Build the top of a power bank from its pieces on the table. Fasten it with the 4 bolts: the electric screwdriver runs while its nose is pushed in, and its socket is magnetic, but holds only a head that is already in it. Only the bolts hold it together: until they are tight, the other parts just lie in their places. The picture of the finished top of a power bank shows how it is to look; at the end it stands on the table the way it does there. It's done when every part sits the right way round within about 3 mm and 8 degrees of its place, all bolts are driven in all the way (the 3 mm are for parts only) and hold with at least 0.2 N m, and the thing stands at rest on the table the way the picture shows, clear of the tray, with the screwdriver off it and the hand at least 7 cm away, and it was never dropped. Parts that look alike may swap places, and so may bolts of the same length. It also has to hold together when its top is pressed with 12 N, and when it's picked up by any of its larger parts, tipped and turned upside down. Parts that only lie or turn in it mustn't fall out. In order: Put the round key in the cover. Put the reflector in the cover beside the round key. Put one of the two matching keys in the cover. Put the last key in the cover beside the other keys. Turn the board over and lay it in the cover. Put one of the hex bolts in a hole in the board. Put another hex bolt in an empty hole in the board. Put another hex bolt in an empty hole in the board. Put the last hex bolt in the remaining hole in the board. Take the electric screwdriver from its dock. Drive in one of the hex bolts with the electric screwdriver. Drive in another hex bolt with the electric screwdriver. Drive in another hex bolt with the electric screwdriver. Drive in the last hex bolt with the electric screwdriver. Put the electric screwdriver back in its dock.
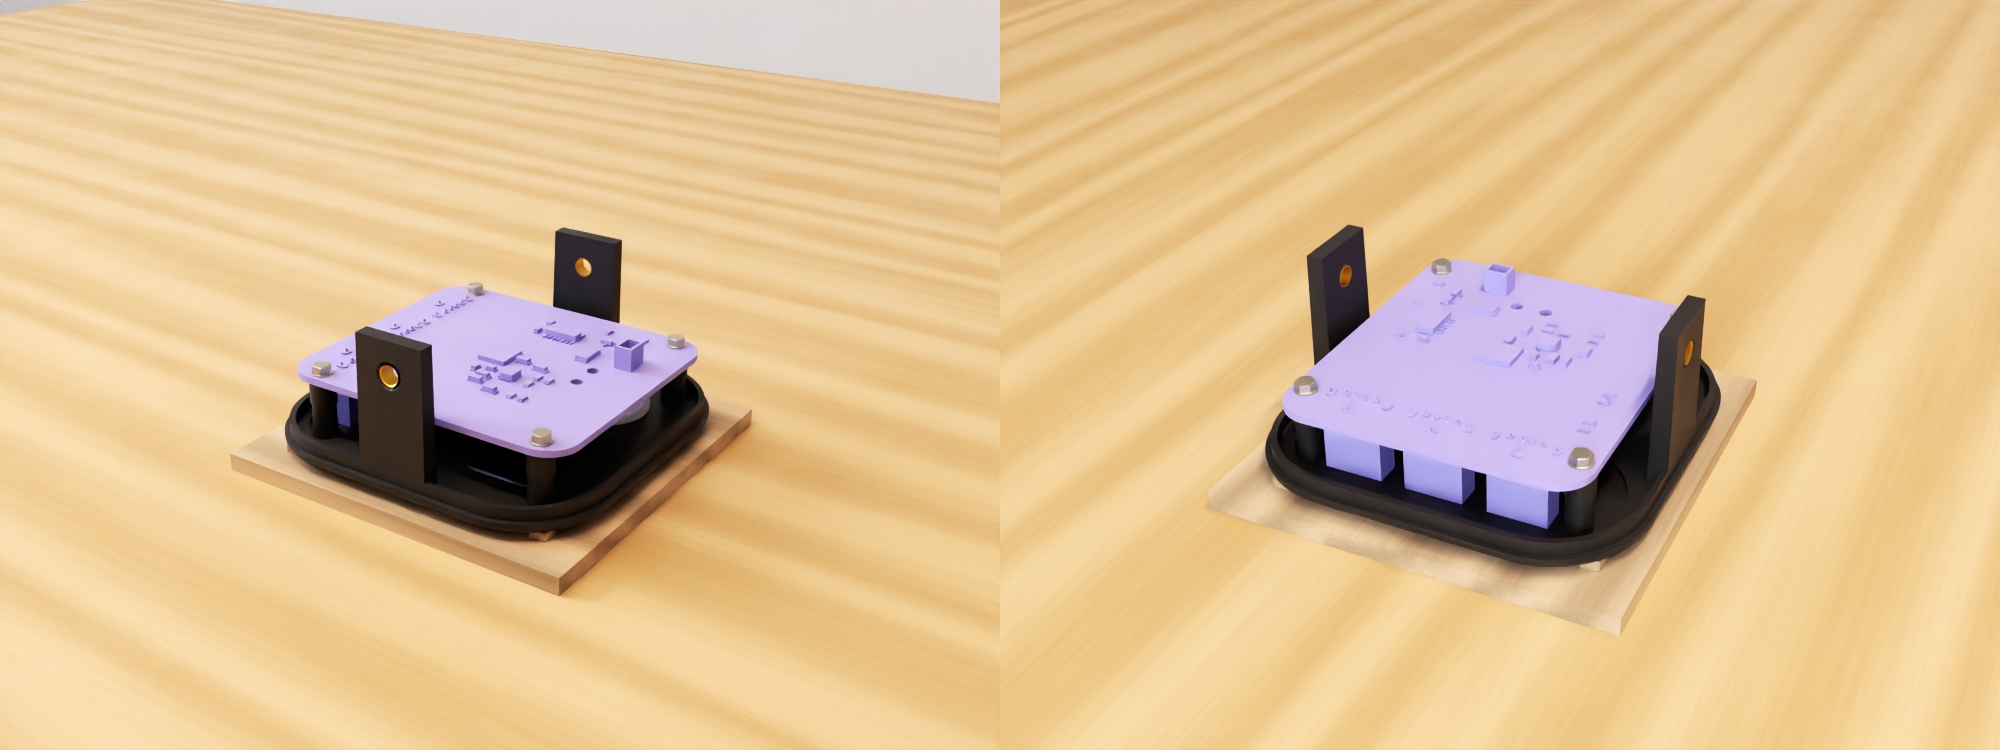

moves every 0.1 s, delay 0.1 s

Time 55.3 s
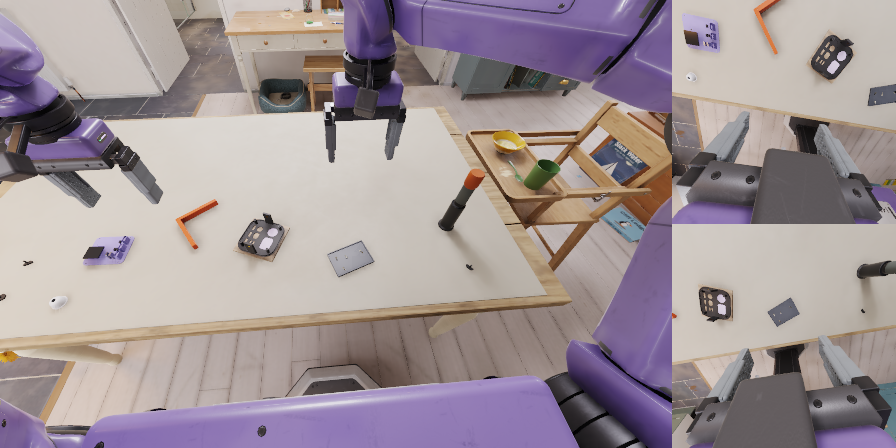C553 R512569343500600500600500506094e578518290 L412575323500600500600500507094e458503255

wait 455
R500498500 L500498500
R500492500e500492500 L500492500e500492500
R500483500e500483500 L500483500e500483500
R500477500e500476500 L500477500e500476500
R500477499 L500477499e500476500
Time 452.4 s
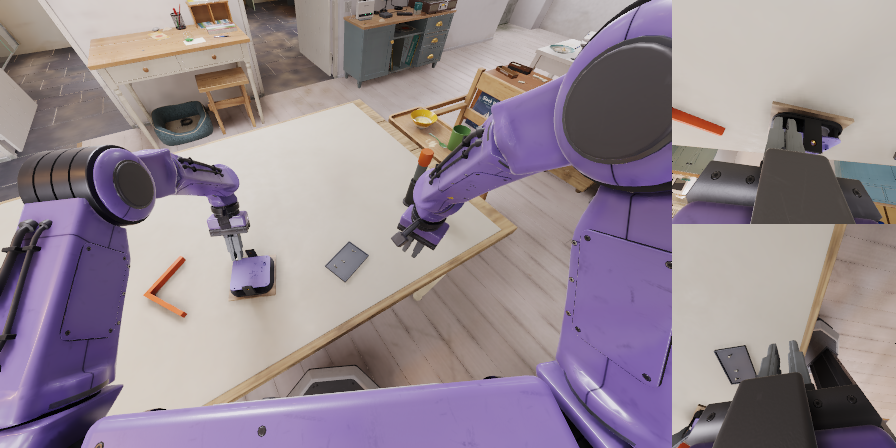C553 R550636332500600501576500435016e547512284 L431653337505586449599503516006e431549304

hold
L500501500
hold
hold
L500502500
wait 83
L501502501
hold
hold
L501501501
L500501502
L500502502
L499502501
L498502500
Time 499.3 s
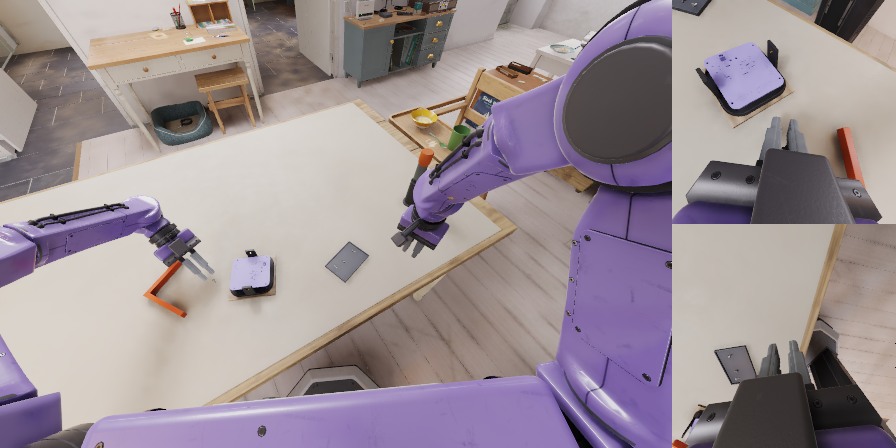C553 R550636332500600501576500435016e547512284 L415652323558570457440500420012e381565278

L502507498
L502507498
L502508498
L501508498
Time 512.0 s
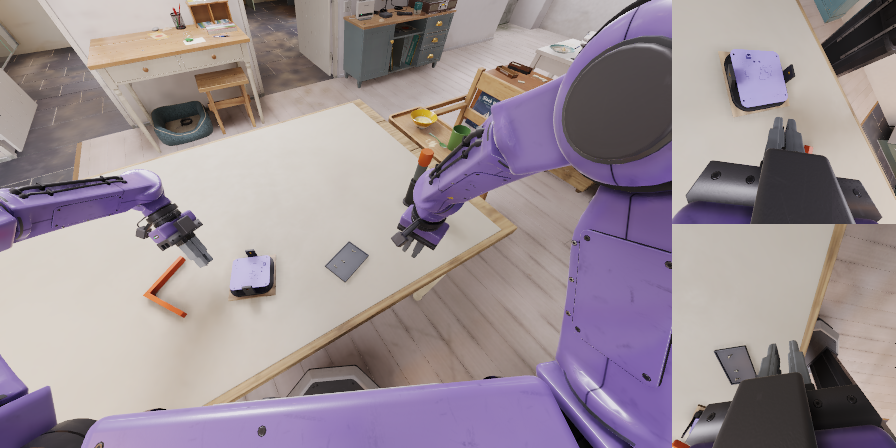C553 R550636332500600501576500435016e547512284 L419636325546576453485455412006e387549281

L510494510476461537500
L510497511478460537500
L510499511479460538500
L510500511481459538500
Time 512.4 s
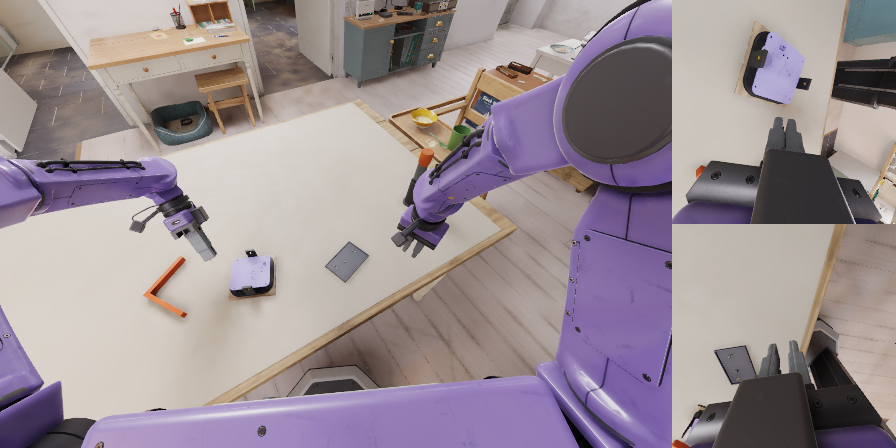C553 R550636332500600501576500435016e547512284 L422635328535580451539440430006e398541288

L510500512482459538500
L510501511484458538500
L510502512486457538500
L510503511488457539500
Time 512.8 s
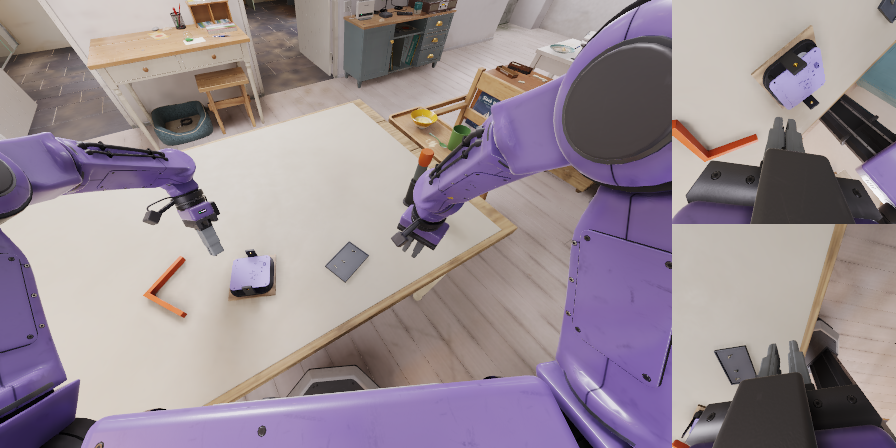C553 R550636332500600501576500435016e547512284 L425635331525583450578452461006e409538293

L511505511490457539500
L511509510491458538500
L511513510493459536500
L509521509495466529500
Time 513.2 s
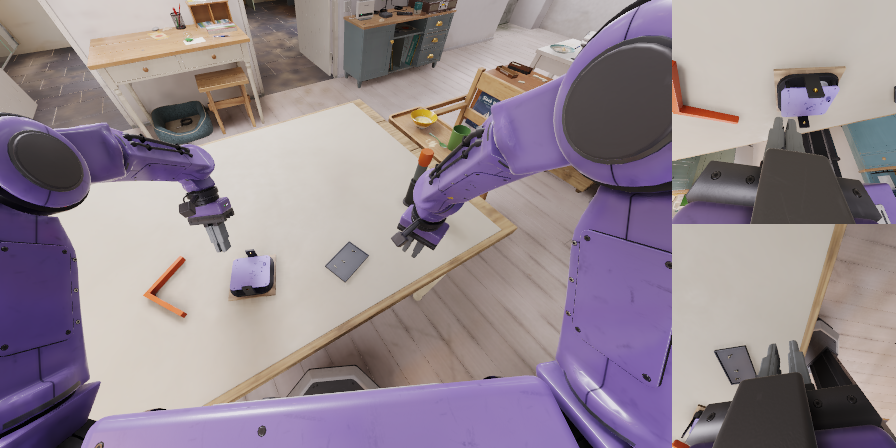C553 R550636332500600501576500435016e547512284 L429637335512585449599491510006e426537298

L507530507497476522500
L504533504498486513500
L502532502
L501523501
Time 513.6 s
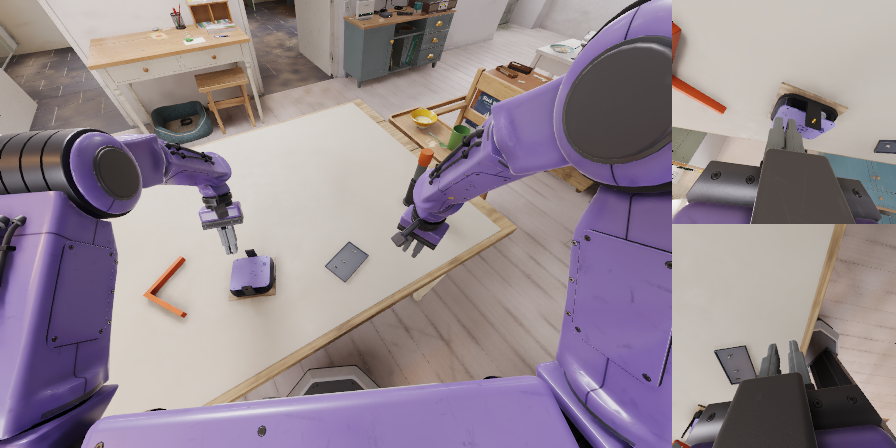C553 R550636332500600501576500435016e547512284 L431644337507586449595510530006e432542301

L500514500501499501500
hold
hold
hold
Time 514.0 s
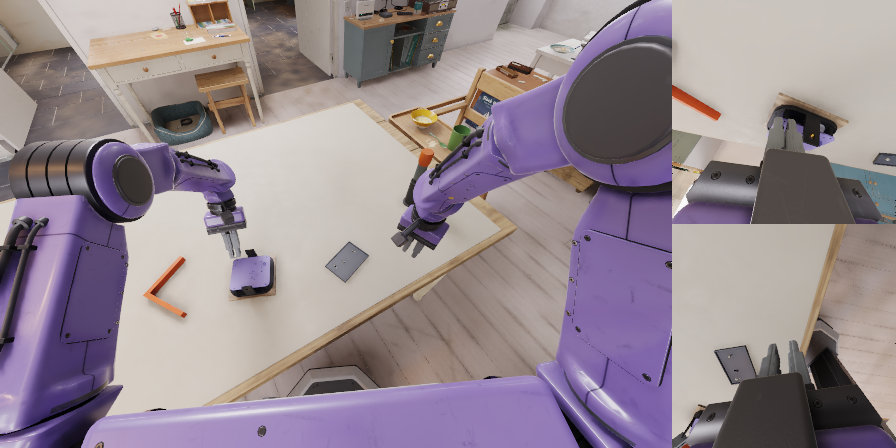C553 R550636332500600501576500435016e547512284 L431649337507586449594511531006e433546303

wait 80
L500501500
L500502499
L500504499
L500505499
L500505500
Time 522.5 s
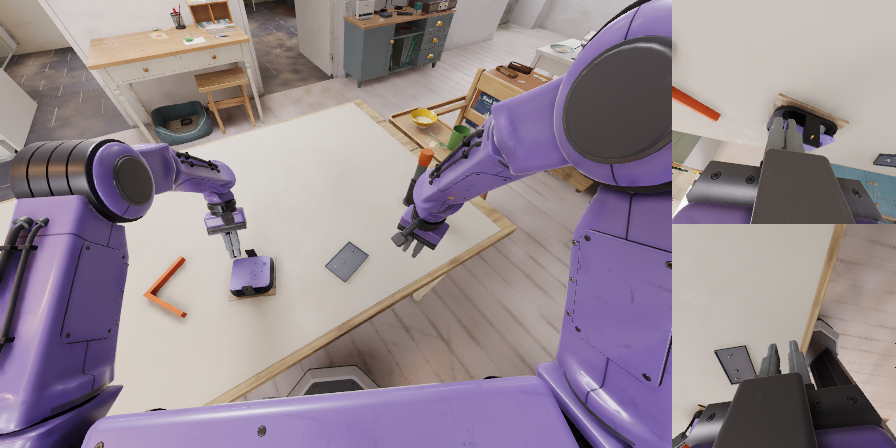C553 R550636332500600501576500435016e547512284 L431650337507586449594511531006e433546303

L500504500
L500503500500499500500
L500501500
hold
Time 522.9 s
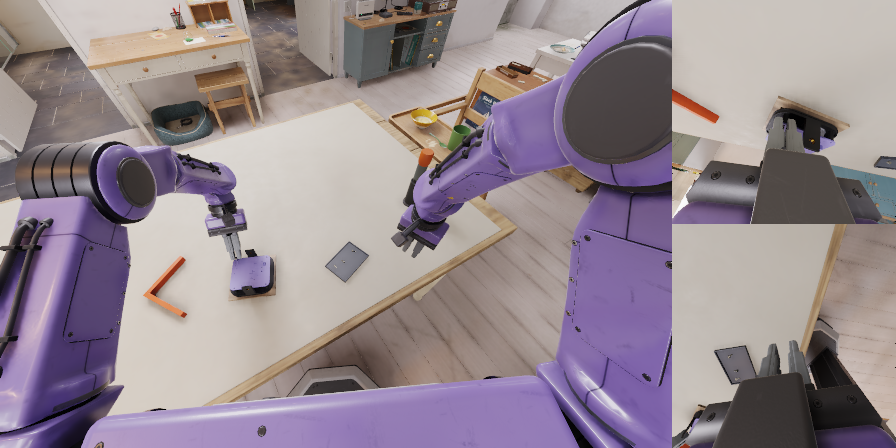C553 R550636332500600501576500435016e547512284 L431651337507586449594511531006e433547303

L500500500
L500501500
hold
hold
L500501500
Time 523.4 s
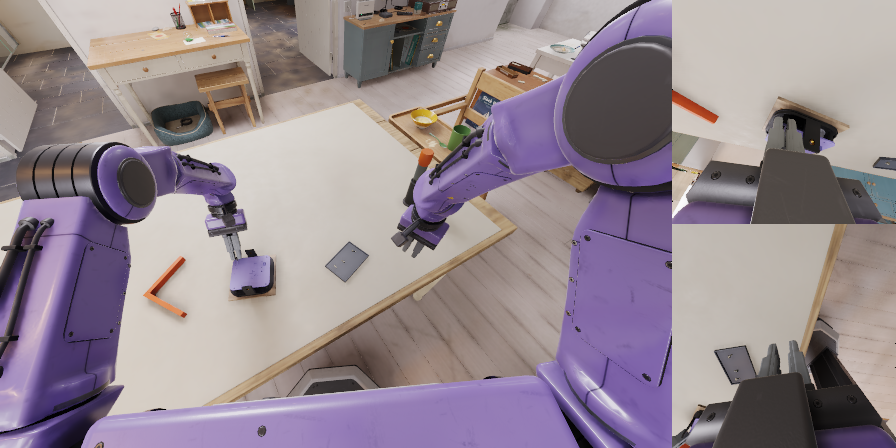C553 R550636332500600501576500435016e547512284 L431651337507586449594511532006e433547303

hold
L500502500
hold
hold
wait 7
